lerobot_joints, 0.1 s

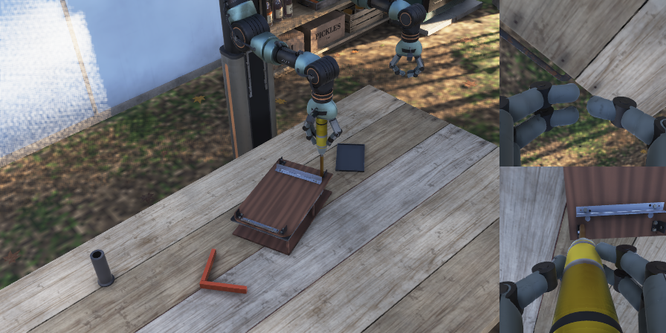R joints 28 1 66 1 -94 159, 562 -242 979, -1 1 -100, -93 -36 1, 23, tips 0 -21 144, 12 20 146, -12 18 146. L joints 1 13 86 13 -87 37, 422 321 901, 0 0 -100, -78 -62 0, 6, tips 0 12 129, 12 -11 130, -12 -11 131. Torso joints 943. Base. Camera 1557 -1214 2012, -64 45 -63, 62 78 -8
{"right_j1.pos": 27.9, "right_j2.pos": 0.9, "right_j3.pos": 66.1, "right_j4.pos": 1.3, "right_j5.pos": -94.4, "right_j6.pos": 158.6, "right_grip.pos": 19, "right_thumb_x.pos": 0.0, "right_thumb_y.pos": -21.5, "right_thumb_z.pos": 144.3, "right_index_x.pos": 11.5, "right_index_y.pos": 19.6, "right_index_z.pos": 146.5, "right_middle_x.pos": -11.5, "right_middle_y.pos": 18.5, "right_middle_z.pos": 145.7, "left_j1.pos": 1.3, "left_j2.pos": 13.0, "left_j3.pos": 85.8, "left_j4.pos": 13.2, "left_j5.pos": -87.2, "left_j6.pos": 37.5, "left_grip.pos": 5, "left_thumb_x.pos": 0.0, "left_thumb_y.pos": 12.4, "left_thumb_z.pos": 129.4, "left_index_x.pos": 11.5, "left_index_y.pos": -11.0, "left_index_z.pos": 130.3, "left_middle_x.pos": -11.5, "left_middle_y.pos": -10.6, "left_middle_z.pos": 130.9, "t1.pos": 942.6, "forward.pos": 0.0, "left.pos": 0.0, "turn_left.pos": 0.0}

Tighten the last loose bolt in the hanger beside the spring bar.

{"right_j1.pos": 27.7, "right_j2.pos": 0.9, "right_j3.pos": 65.6, "right_j4.pos": 1.3, "right_j5.pos": -93.8, "right_j6.pos": 158.6, "right_grip.pos": 7, "right_thumb_x.pos": 0.0, "right_thumb_y.pos": 3.4, "right_thumb_z.pos": 133.2, "right_index_x.pos": 11.5, "right_index_y.pos": -3.0, "right_index_z.pos": 137.5, "right_middle_x.pos": -11.5, "right_middle_y.pos": -1.2, "right_middle_z.pos": 138.1, "left_j1.pos": 1.4, "left_j2.pos": 12.9, "left_j3.pos": 85.8, "left_j4.pos": 13.1, "left_j5.pos": -87.3, "left_j6.pos": 37.5, "left_grip.pos": 5, "left_thumb_x.pos": 0.0, "left_thumb_y.pos": 12.5, "left_thumb_z.pos": 129.3, "left_index_x.pos": 11.5, "left_index_y.pos": -11.1, "left_index_z.pos": 130.3, "left_middle_x.pos": -11.5, "left_middle_y.pos": -10.5, "left_middle_z.pos": 130.7, "t1.pos": 942.4, "forward.pos": 0.0, "left.pos": 0.0, "turn_left.pos": 0.0}
